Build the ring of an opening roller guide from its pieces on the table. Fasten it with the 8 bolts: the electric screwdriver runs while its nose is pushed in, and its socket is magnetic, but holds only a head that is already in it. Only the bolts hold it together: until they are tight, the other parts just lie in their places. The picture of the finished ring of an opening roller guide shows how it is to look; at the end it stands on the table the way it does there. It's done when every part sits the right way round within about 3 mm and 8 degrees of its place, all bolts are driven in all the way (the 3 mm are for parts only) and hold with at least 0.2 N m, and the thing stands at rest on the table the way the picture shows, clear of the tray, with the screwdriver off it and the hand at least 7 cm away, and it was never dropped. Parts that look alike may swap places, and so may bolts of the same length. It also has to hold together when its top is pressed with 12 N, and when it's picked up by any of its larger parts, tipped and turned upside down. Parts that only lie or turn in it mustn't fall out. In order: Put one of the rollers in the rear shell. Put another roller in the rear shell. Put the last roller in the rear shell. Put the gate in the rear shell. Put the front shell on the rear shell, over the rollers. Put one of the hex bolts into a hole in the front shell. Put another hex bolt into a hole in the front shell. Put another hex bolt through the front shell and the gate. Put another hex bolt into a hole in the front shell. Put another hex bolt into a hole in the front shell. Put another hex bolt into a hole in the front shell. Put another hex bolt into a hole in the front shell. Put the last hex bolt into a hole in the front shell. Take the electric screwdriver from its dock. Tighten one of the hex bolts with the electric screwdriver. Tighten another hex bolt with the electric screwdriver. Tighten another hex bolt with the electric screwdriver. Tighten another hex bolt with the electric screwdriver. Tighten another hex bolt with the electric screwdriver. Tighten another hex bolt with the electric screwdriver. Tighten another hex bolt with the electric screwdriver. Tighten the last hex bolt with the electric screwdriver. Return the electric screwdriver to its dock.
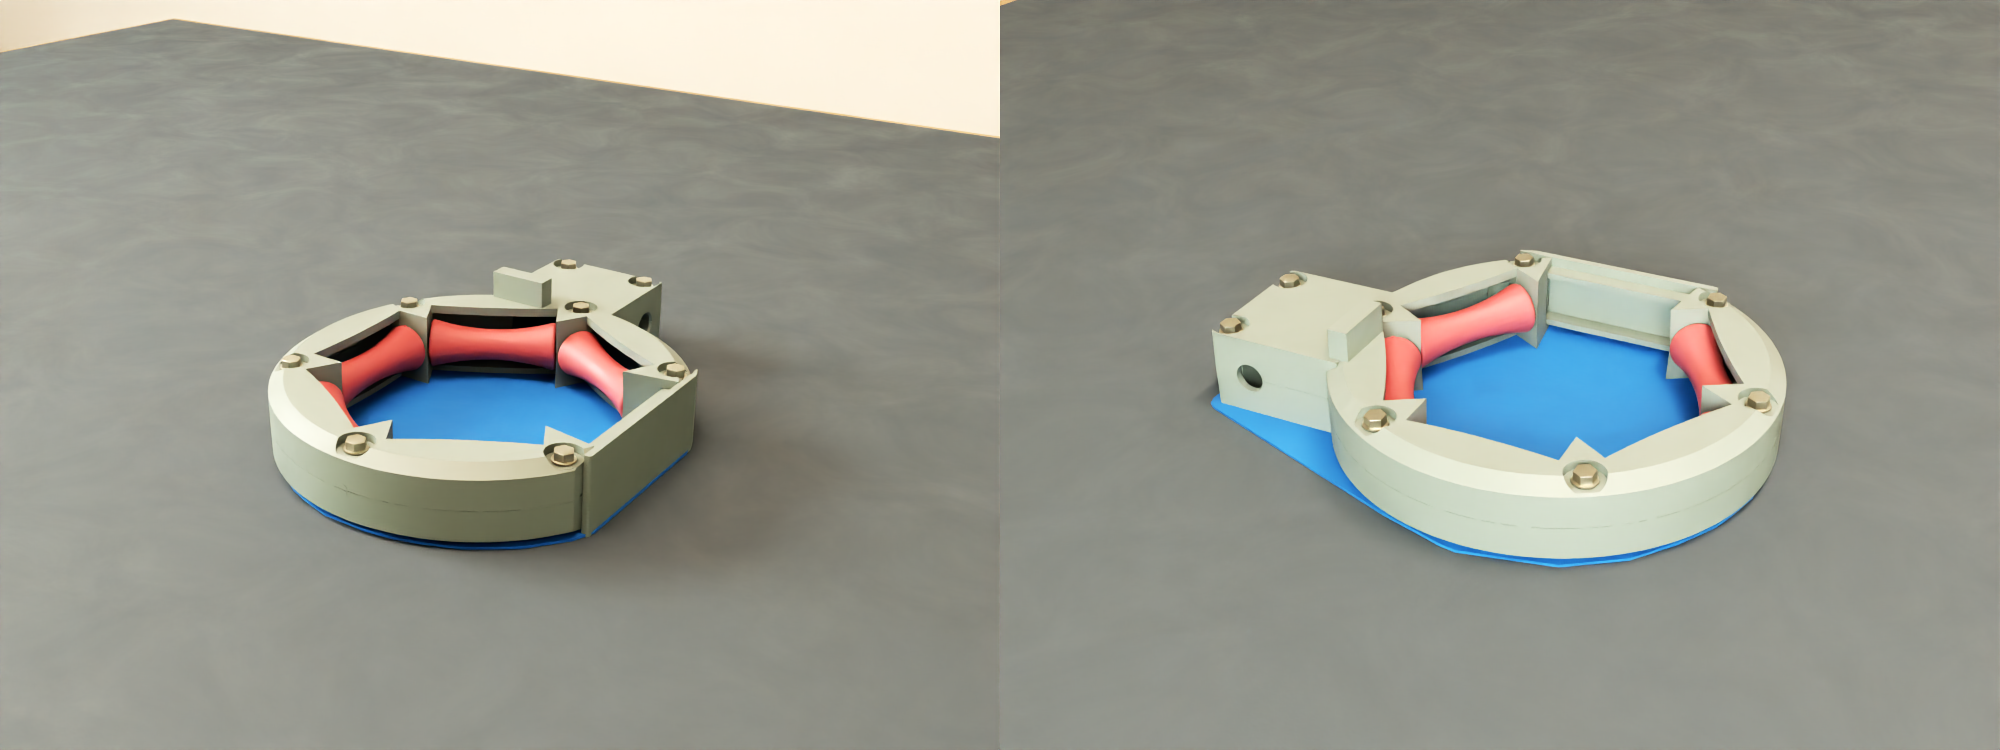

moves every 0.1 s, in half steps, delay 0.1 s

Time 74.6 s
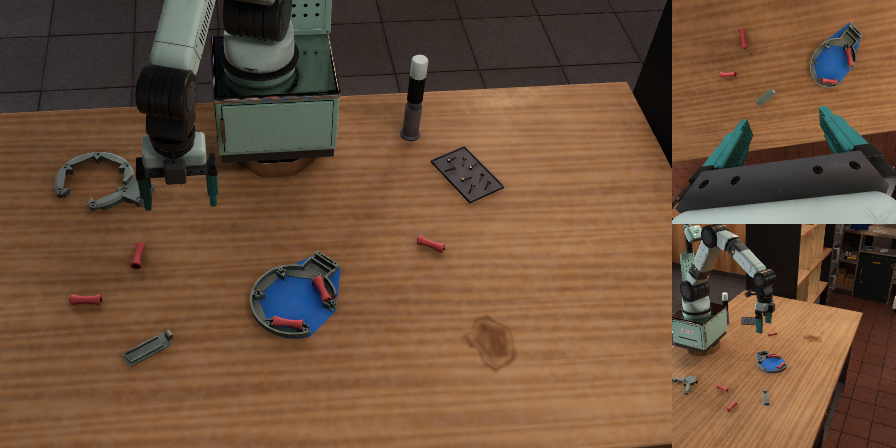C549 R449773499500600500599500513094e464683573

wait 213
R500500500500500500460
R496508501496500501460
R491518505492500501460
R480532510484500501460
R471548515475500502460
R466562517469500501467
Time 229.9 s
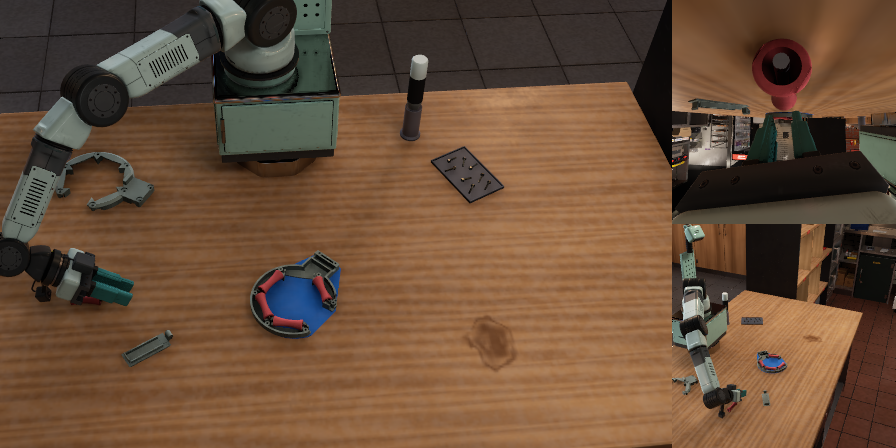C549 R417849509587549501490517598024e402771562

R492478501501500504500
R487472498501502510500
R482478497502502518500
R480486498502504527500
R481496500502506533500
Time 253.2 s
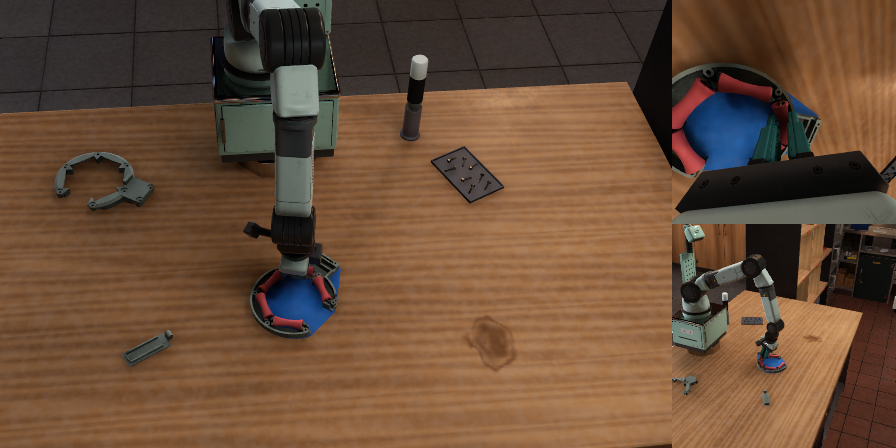C549 R497850527505595532514468594015e492720540

R497504499502500512500
R499504498
hold
R502502499
R504502499
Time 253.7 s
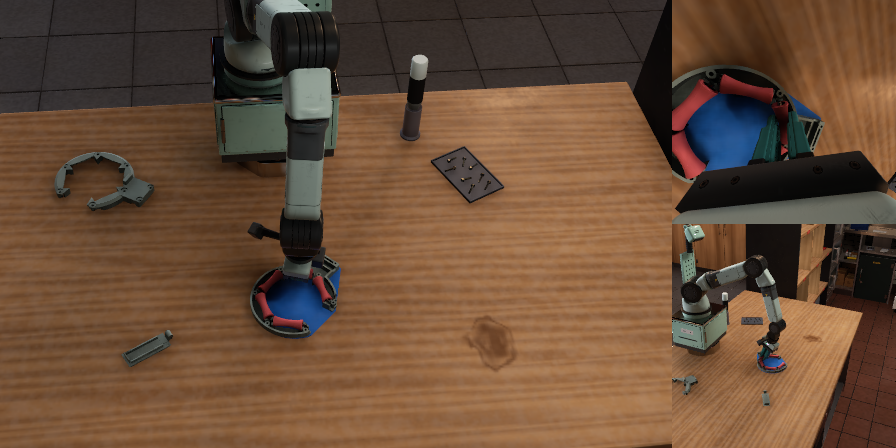C549 R497851527498594533516468593015e498722541

R503504501
R501506502498500494500
R498508501498500488500
R497506499499500490500
R499506498500500494500
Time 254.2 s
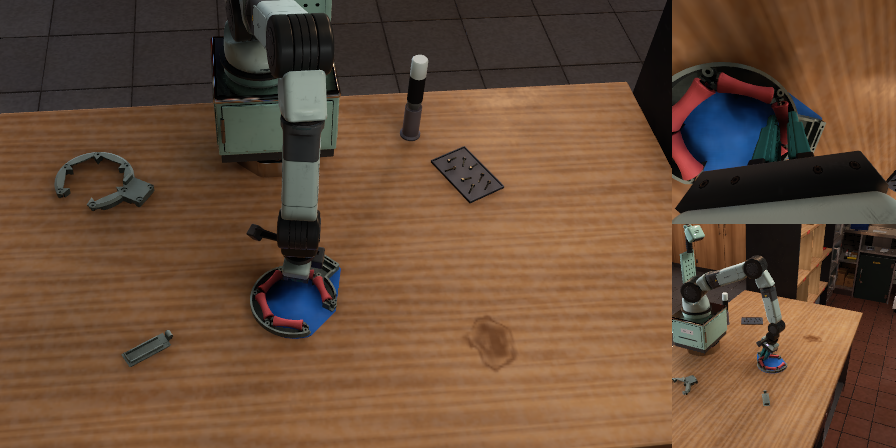C549 R497853527502595532515468594015e494722539

R500506500
R500504500
R500504500
hold
hold
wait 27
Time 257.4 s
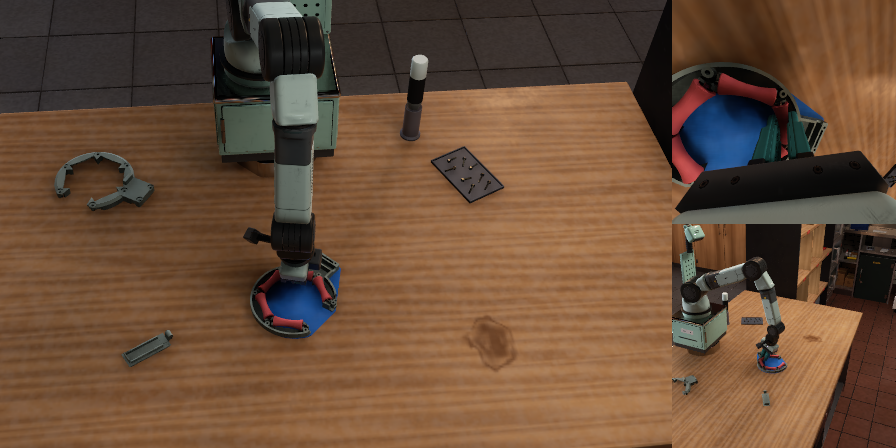C549 R497854526505594532514467593015e492723539

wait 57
R500504500498500501515
R500504500498500501512
hold
hold
R500498500500500500500
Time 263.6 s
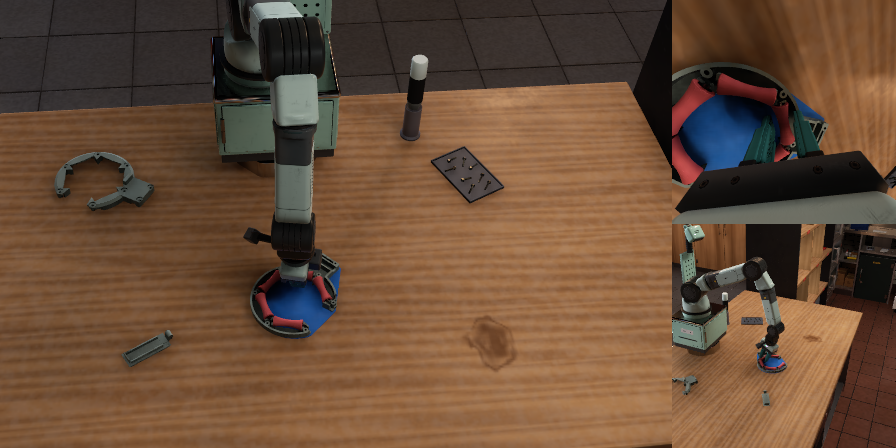C549 R497854527504595532514468594027e492723539

R499492496
R498482492e504488507
R486468483497496499500
R476458476496490499518
R456458466493486498500
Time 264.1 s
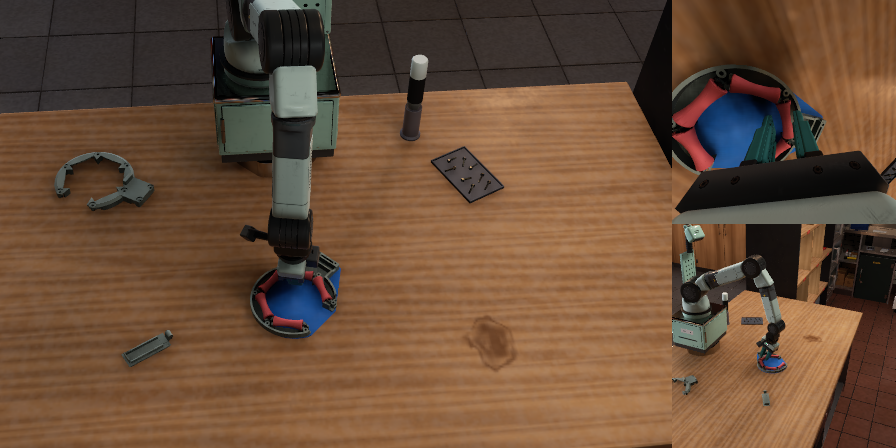C549 R495849524504595531512469594027e492720540

R441468458493480498500
R424478451491476499500
R419490450489474497500
R412494446487472498500
R414496447489472497500e450506493
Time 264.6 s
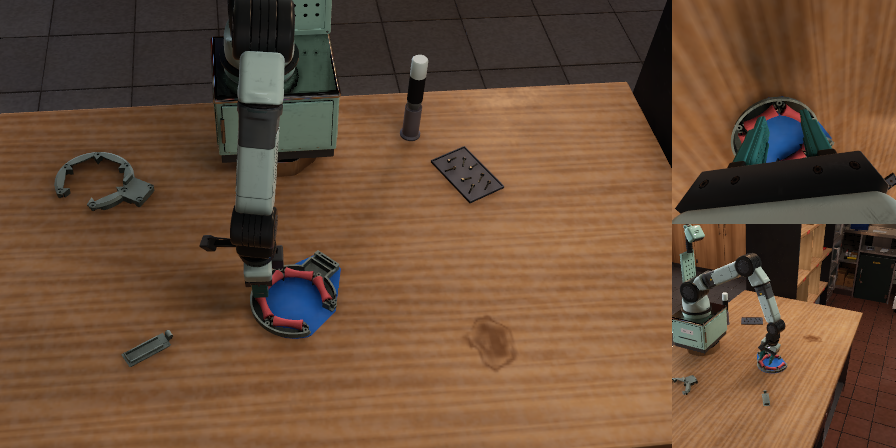C549 R477842512501597523491477597045e481715541

R412498448489474497500
R412498448489474497500
R415496449487474498500
R415496449487474498500
R414498447489474497500
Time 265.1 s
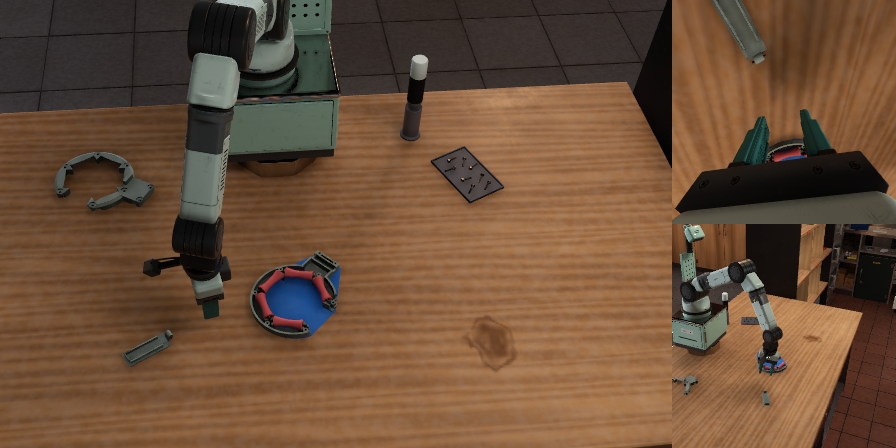C549 R453841498499599512466488593045e465718539

R414500447489474497500
R419502450489474497500
R427506454489476497500e451532499
R442514464491482499500
R458522473494488500500
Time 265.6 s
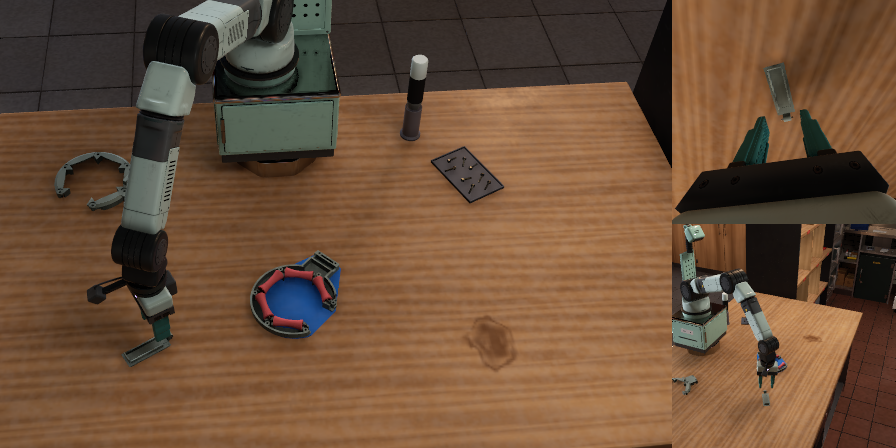C549 R431842484500600502444498583045e449725539

R481520487
R492514496
R500508500498500501500
R500504500
R500500500
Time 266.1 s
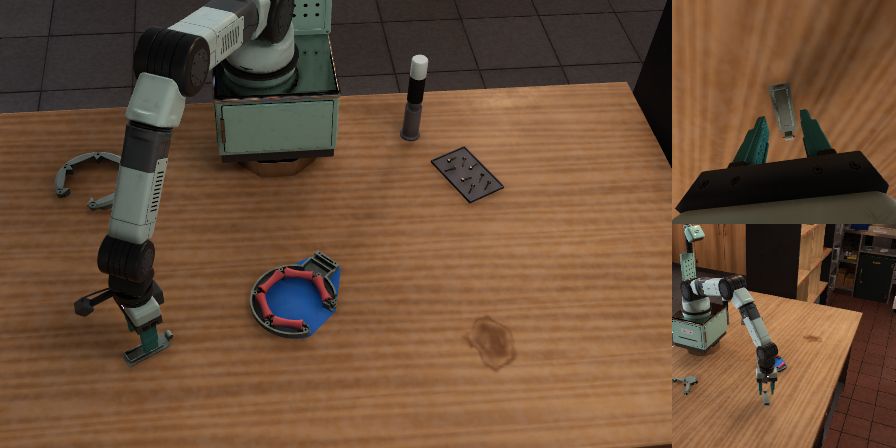C549 R427846482500600500441500581045e444731538

hold
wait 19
R500504500
R500510500
R500516500
R500520500
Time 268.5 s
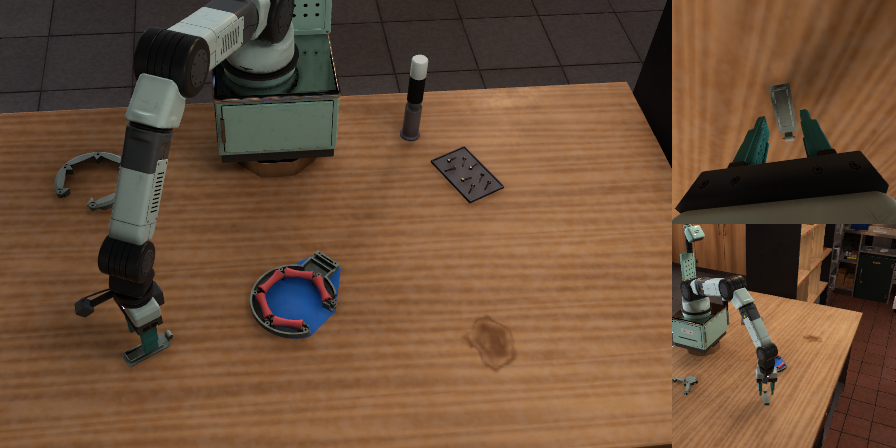C549 R427847482500600500442500581045e444731538

R500522500
R500522500
R500520500
R500520500
R500516500
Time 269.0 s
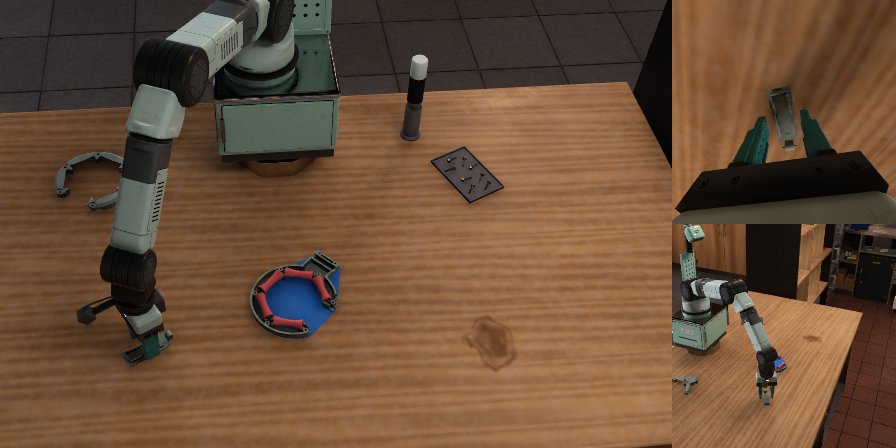C549 R427853482500600500442500581045e444736537

R500510500499500498500
hold
hold
R502500499500500500460
R502500499500500500460
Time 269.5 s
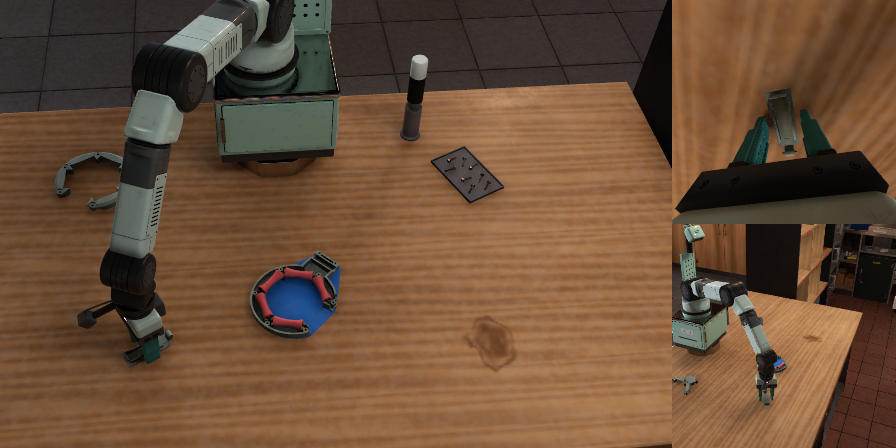C549 R427855482501600499442501581045e443738536

R500500500500500500460
R500500500500500500471
hold
hold
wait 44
R501496502
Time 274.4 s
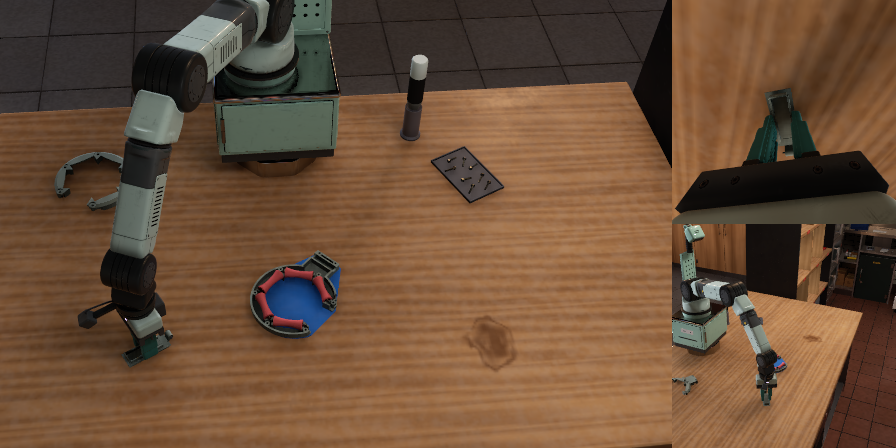C549 R427855482501600500442501581023e443738536

R503486503500498500500
R508472506500494500500
R516460518500488500500
R527456531500480500500
R537466543500474500500
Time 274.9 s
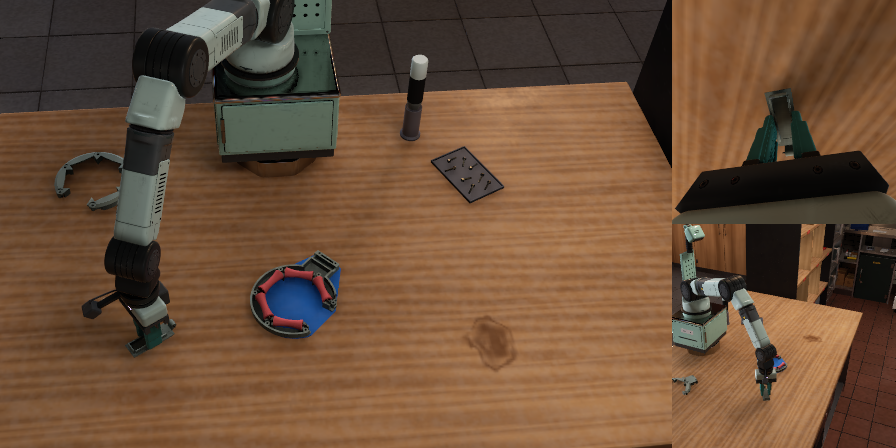C549 R430849485500600499436501577023e444731538

R546478553500468500500
R554490558500466500500
R557500560502466499500
R552512557502468499500
R546522553500470500500
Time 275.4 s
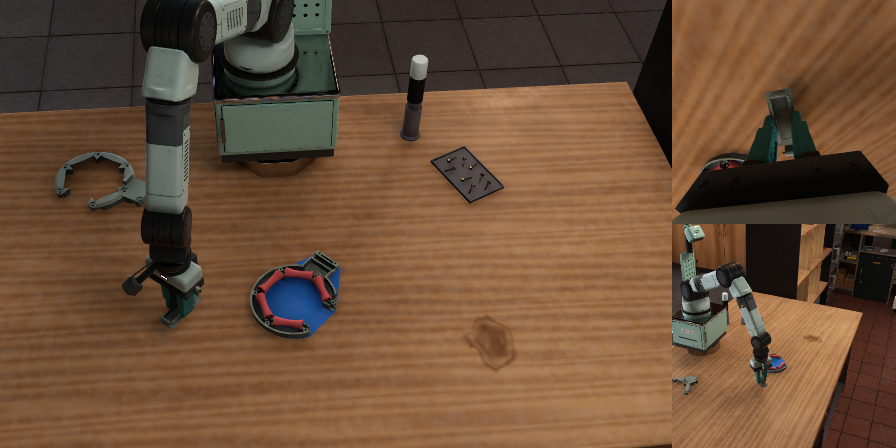C549 R443845500501600500416501554023e448718543

R538530540499476498500
R528536529499482498500
R516534516500490500500e496522489
R506526506
R503516501
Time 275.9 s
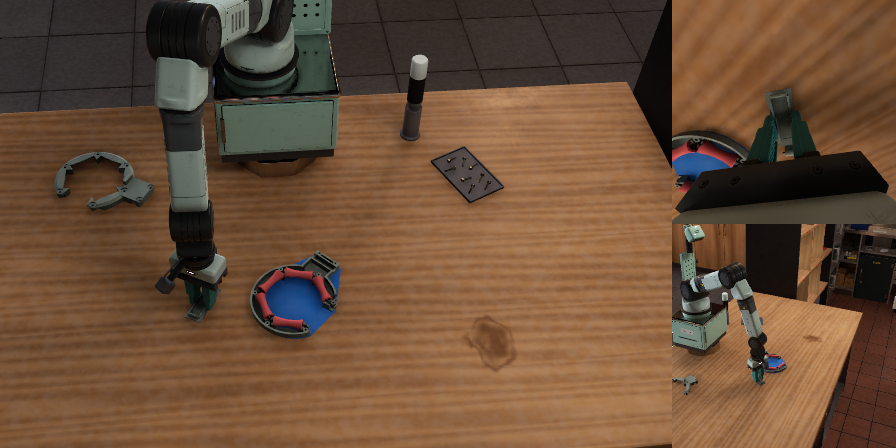C549 R451853508501600499408501539023e450719541

R502510499500500500500
hold
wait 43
R500500500500500500522
hold
hold
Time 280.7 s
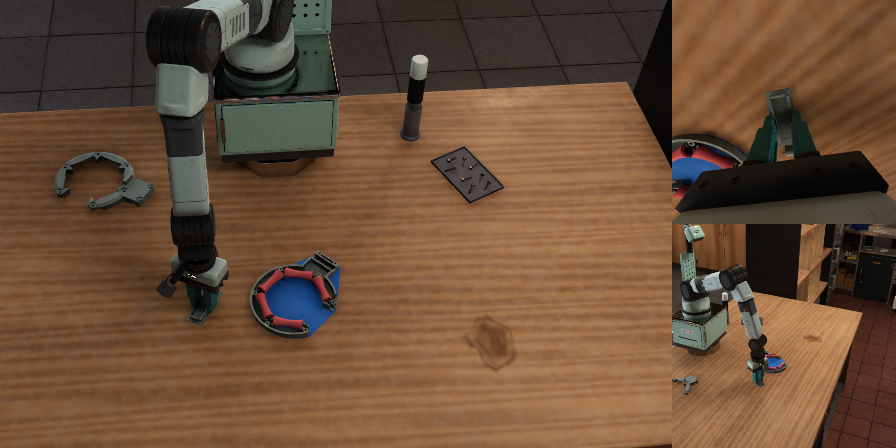C549 R452855508501600499408501539023e450721540

hold
hold
R500496500
R500490500
R499480498500502500500
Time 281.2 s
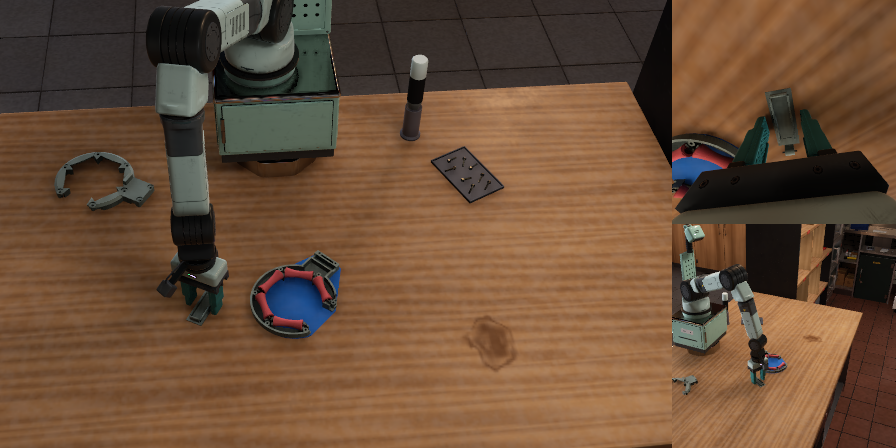C549 R452855508501600499408501539045e450721541

R499472496499506503470
R499472496498512507500
R496478495496520514500
R496484495495526516500
R496488495495528516500
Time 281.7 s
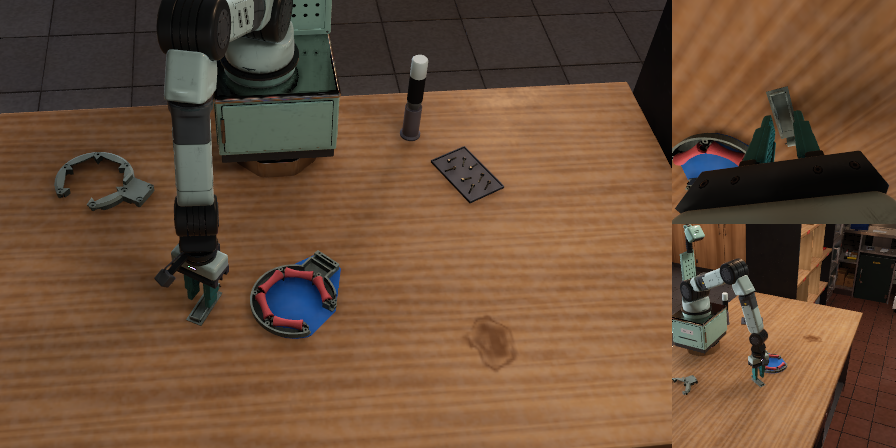C549 R451849507496600498412497547021e456716542

R494488495495530518500
R496488495494530521500
R496488495493530519500
R496490493493530519500
R496490493493530519500
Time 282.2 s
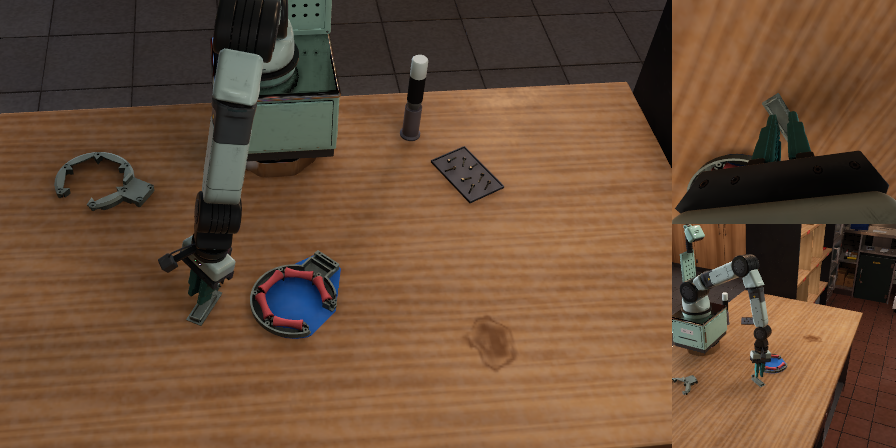C549 R450845506478597496430487570015e477715541

R498490492495530518500
R496492493495532518500
R496494493494532521500
R495494491494530521500
R495494491493530519500
